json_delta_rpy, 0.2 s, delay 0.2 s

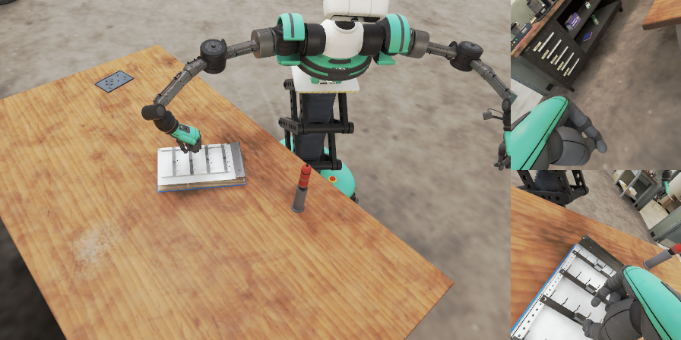R 413 -591 90, 0 0 -100, -4 100 0, 9, tips 15 30 124, 15 64 125, 7 43 74, -10 40 66, -21 39 60. L 581 500 124, 1 0 -100, -100 0 -1, 0, tips 10 -56 118, 20 -37 118, 6 -45 63, -10 -43 56, -21 -42 51. Base. Camera 1447 -525 1115, -67 11 -74, 10 99 6

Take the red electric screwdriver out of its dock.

{"left": {"grip": 0.70, "thumb": {"thumb_x": -1.5, "thumb_y": 35.7, "thumb_z": 0.7}, "index": {"index_x": 1.1, "index_y": -38.7, "index_z": 0.3}, "middle": {"middle_x": -2.0, "middle_y": -43.6, "middle_z": 34.9}, "ring": {"ring_x": -2.0, "ring_y": -41.9, "ring_z": 46.9}, "little": {"little_x": -2.1, "little_y": -20.2, "little_z": 42.9}}}
